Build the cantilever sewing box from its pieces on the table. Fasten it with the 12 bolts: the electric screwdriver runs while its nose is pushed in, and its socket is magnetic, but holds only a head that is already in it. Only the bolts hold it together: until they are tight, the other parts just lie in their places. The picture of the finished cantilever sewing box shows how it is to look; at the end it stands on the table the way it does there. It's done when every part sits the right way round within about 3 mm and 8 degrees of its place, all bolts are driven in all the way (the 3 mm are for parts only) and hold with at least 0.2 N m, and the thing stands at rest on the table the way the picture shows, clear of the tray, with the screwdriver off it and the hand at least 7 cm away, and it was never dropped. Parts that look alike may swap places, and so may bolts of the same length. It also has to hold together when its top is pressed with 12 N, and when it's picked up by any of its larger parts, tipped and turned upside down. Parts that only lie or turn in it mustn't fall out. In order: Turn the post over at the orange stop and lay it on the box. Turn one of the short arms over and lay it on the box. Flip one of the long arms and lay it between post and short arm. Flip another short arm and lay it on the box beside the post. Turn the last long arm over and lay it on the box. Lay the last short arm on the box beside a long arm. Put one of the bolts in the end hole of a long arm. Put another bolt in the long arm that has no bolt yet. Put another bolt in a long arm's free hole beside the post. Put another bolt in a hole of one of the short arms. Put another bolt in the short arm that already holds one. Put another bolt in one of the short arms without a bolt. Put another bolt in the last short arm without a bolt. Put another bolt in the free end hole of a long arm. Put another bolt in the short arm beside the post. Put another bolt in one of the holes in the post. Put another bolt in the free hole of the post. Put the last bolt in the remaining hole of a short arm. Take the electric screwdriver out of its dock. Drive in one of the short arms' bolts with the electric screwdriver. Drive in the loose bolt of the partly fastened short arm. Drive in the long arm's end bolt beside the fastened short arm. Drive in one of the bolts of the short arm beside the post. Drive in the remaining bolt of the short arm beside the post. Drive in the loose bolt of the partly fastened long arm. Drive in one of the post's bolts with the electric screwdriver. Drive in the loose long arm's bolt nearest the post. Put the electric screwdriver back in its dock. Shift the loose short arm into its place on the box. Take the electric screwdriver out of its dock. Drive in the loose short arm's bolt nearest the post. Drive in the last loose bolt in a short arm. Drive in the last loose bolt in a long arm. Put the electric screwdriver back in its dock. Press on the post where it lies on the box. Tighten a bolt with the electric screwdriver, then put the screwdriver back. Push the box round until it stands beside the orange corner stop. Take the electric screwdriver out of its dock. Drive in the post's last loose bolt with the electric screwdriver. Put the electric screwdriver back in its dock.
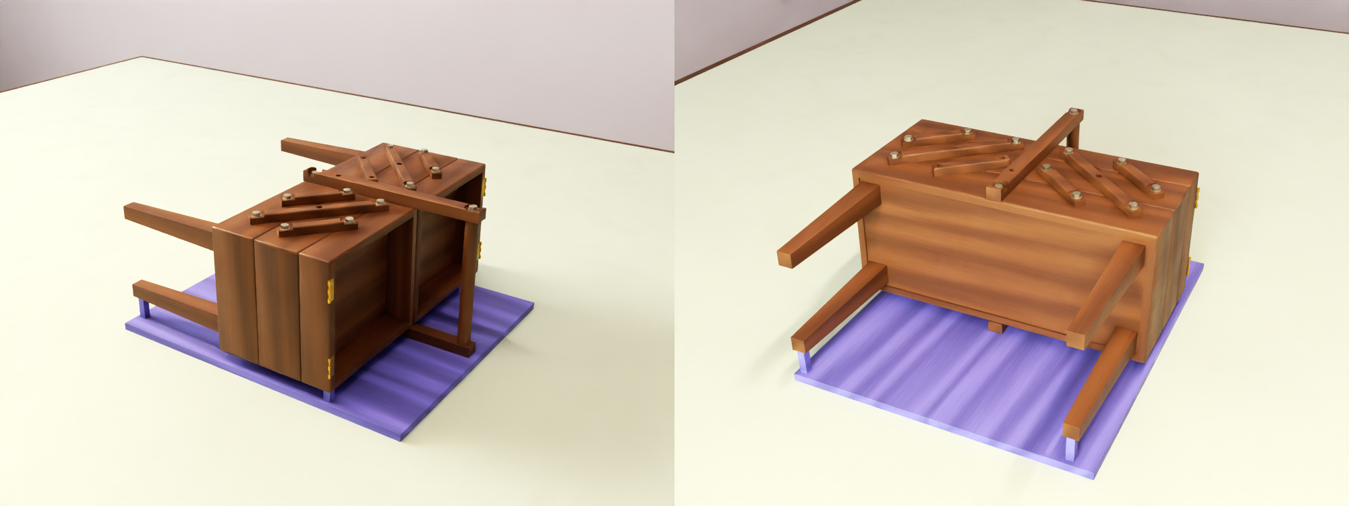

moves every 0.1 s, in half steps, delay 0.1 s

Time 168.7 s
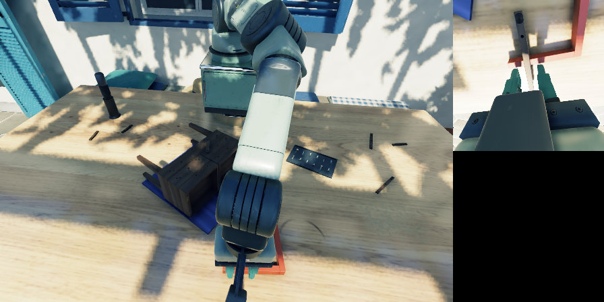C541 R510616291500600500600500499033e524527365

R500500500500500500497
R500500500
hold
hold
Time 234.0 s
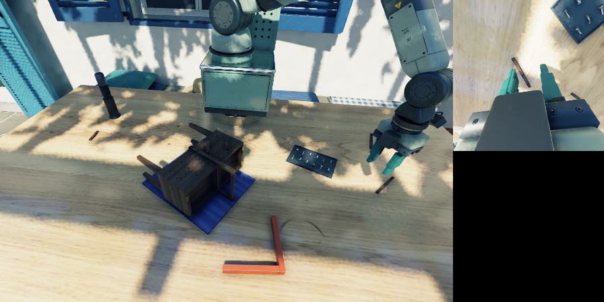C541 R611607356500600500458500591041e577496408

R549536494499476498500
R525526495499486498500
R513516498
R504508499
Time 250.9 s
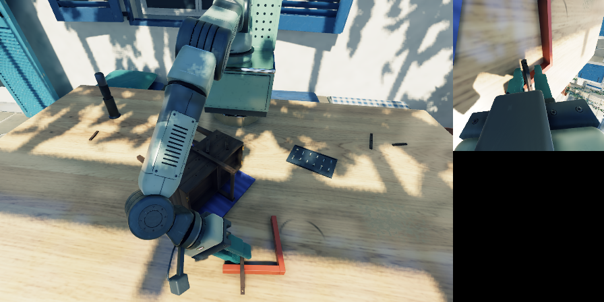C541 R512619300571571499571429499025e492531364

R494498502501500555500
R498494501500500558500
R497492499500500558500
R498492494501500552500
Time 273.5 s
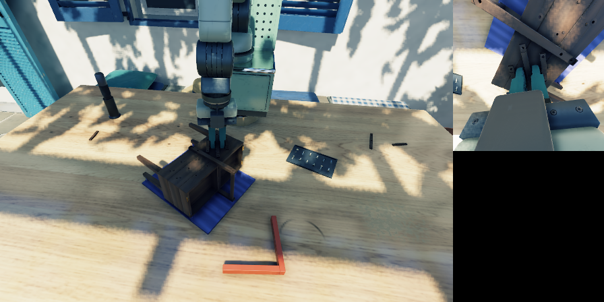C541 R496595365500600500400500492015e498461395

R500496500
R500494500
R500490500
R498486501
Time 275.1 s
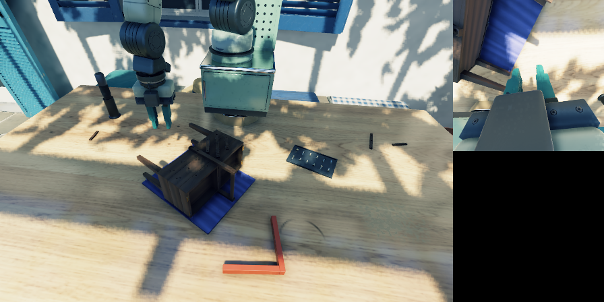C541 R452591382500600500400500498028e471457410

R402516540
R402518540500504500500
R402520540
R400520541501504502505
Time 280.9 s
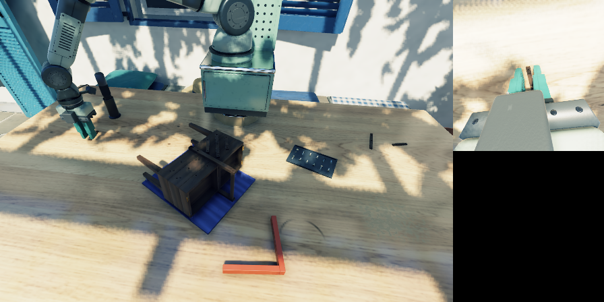C541 R376622405500600500400500506019e423500429

R501514497
R500506500
R500502500500500500481
hold
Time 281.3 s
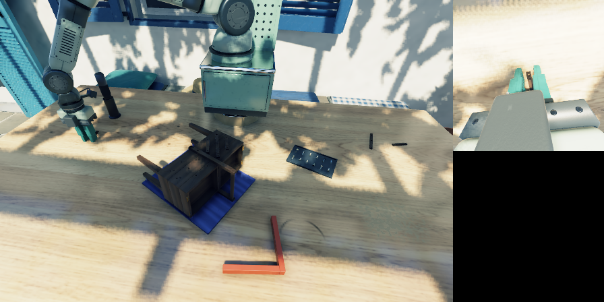C541 R376624405500600500400499506019e422502428

hold
hold
hold
hold
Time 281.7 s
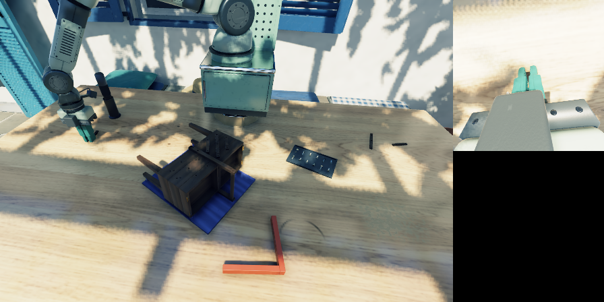C541 R376624405500600500400500506008e422502428

R503496498
R510488493500506500500
R524478482500516500500
R543464466500528500500
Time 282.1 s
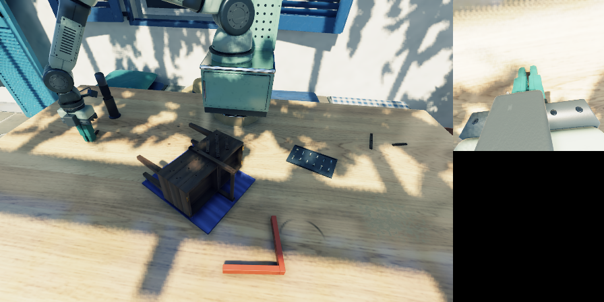C541 R377623404499600500400499509008e422501428

R560456452500536500500
R570452446500544500500
R575454442499548498500
R576454441499550498500
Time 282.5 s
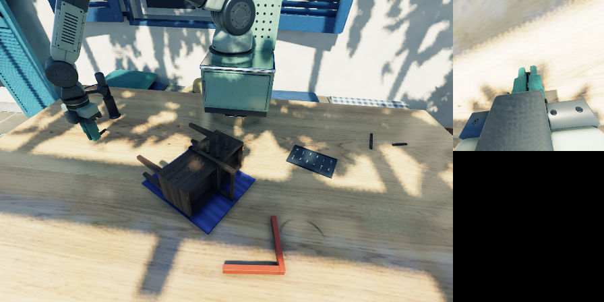C541 R390614394499600500407499536008e430490420

R576456441502548499500
R578456440502550499500
R578458437500550500500
R576460441500550500500
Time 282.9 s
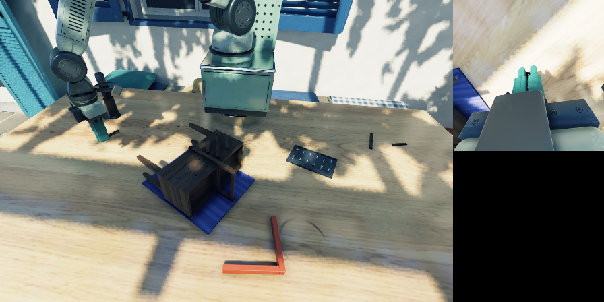C541 R406605382500600500426500567008e443480409

R578460440500550500500
R578462440500550500500
R576464441502550499500
R579466439503552501500
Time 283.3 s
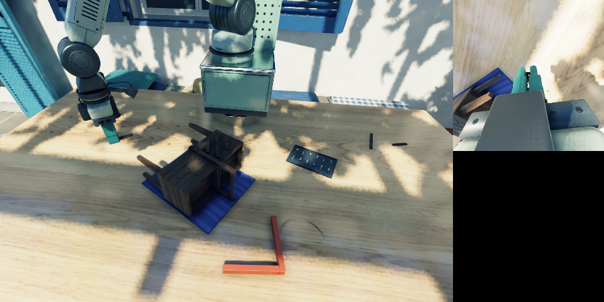C541 R422597370499600500454500589008e459473400

R579468439506552501500
R578472440508550502500
R580474436510552500500
R580476436514552500500
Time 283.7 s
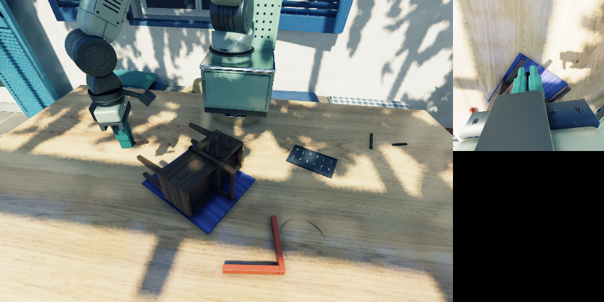C541 R439590357499600505489495599008e477470391

R581480438516554499500
R583482437519554497500
R583488437523554494500
R583492437523554492500
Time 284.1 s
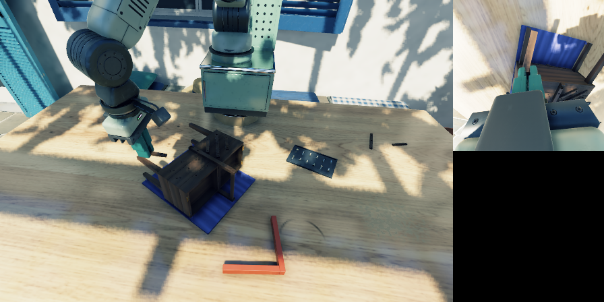C541 R456586344505599516526483595008e492474383

R582498440524554489500
R581504438523554484500
R579510439523552480500
R579516439523552477500
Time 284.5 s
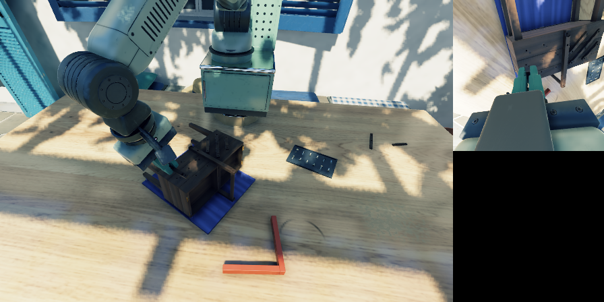C541 R473585331522593528557464574008e497486374

R577522439522552475500
R575530440520552472500
R576536441518550469500
R575544442515550466500
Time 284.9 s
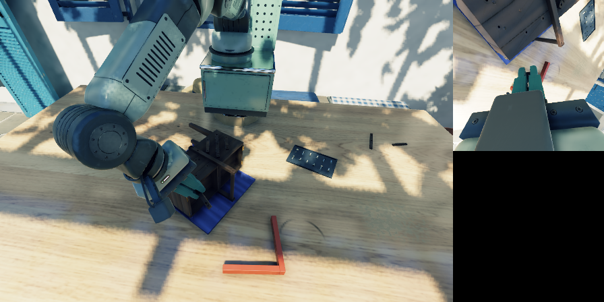C541 R489590319548582530570443543008e493503368

R572550442513550465500
R568558444510548464500
R559560448506544467500
R550562456503538472500
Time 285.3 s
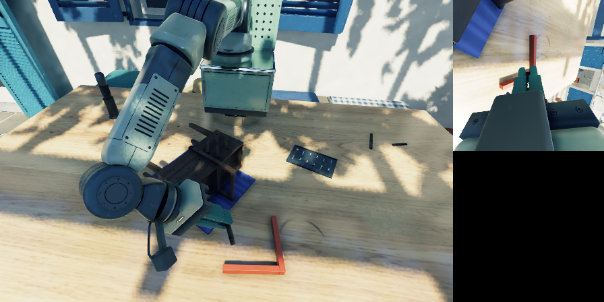C541 R504601308574565517563424514008e487522365

R542560462500532476500
R533554470499524481500
R520546479500518486500
R511532488499512491500
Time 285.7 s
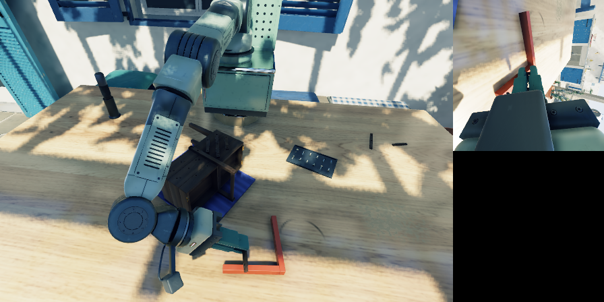C541 R513612301585552503552415501008e484538366

R504520492
hold
hold
hold
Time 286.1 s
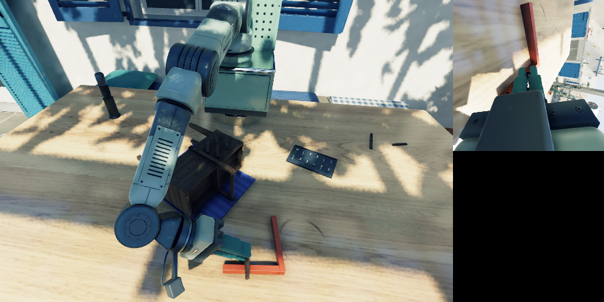C541 R514615300587550499550413500008e483544367

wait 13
R500504500
R500506500
R500510500
R500510500
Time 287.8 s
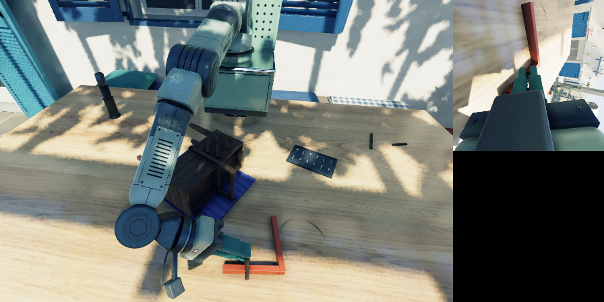C541 R514616300587550499550413500008e483545367

R501512502
R500510500
hold
R500502500499500498515
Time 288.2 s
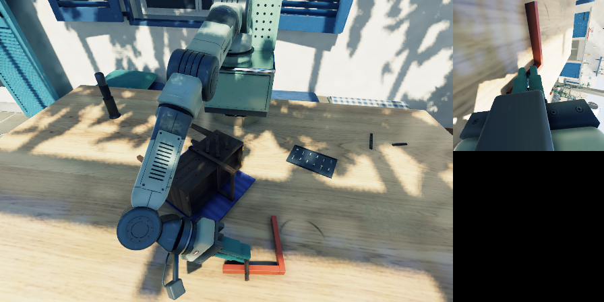C541 R514618300587550499550413500008e483547368

R502500499499500498514
hold
R500500500
hold
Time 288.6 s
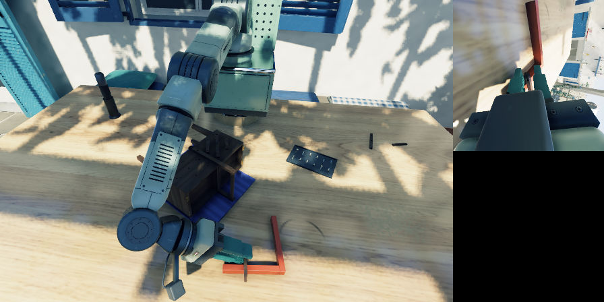C541 R514618300587549499549413500022e483549368

hold
R500500500501500504500
R500500500501500512500
R502500499500500522500
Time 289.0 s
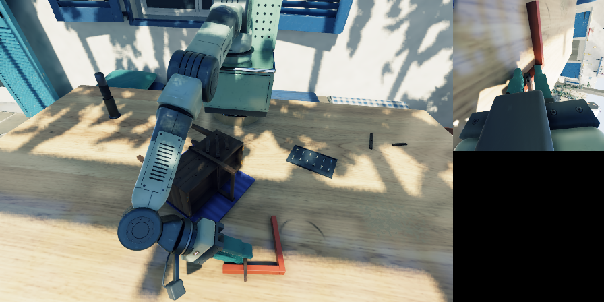C541 R514619300586551499551414500022e483548368

R500502500502500535500
R497502499501500545500
R497500499500500550500e575412486
R498500501501500555500
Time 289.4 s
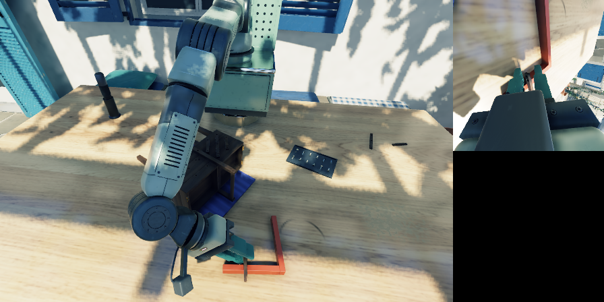C541 R514619300571571499571429499022e490533364

R498502501501500555500
R497502499501500555500
R498502501501500555500
R500502500501500555500
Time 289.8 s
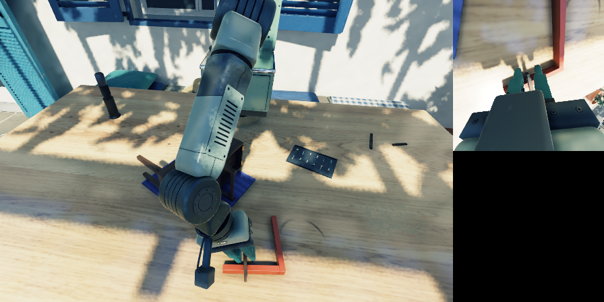C541 R513619300539592499592461499022e508519364

R500502500501500552500
R499502498501500545500
R498502501501500533500
R502500499500500522478
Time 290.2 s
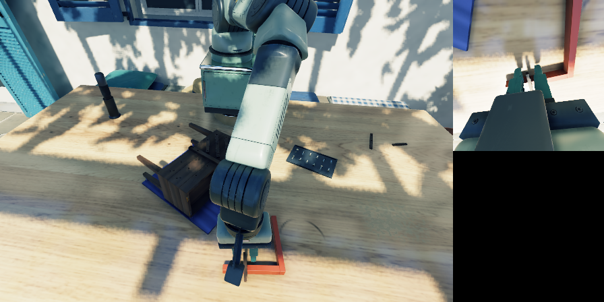C541 R513620300506600499600493499022e526517366

R500500500501500509500
hold
hold
hold
hold
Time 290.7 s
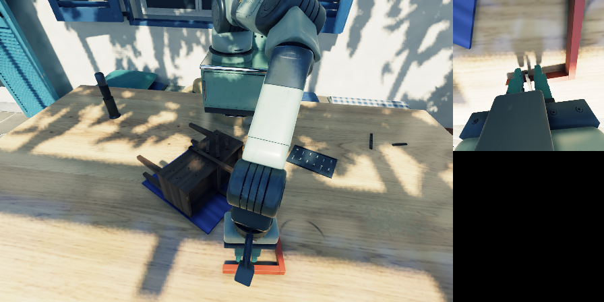C541 R513620300500600500600500499022e531518367

hold
hold
hold
hold
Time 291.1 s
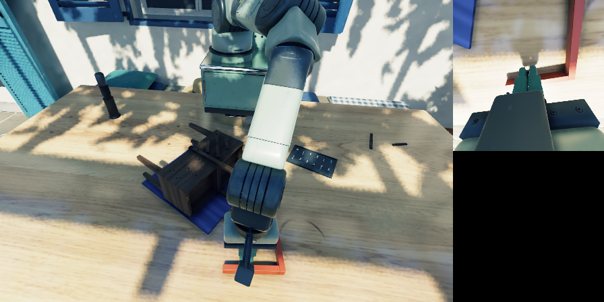C541 R513620300500600500600500499006e531518367

R500500500501500497500
R500500500500500490500
R498498501498500479500
R498498501499500467500
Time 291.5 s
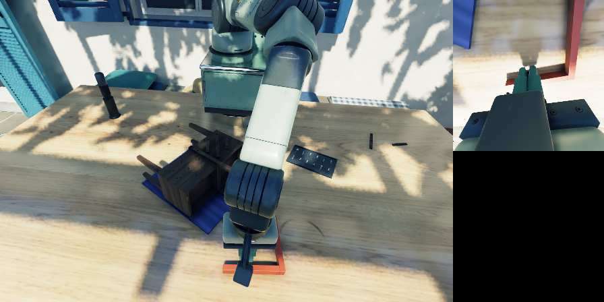C541 R513620300503600500600497499006e529518367

R498498501500500457500
R499498498500500450500
R499498498499500448500
R499498498499500448500
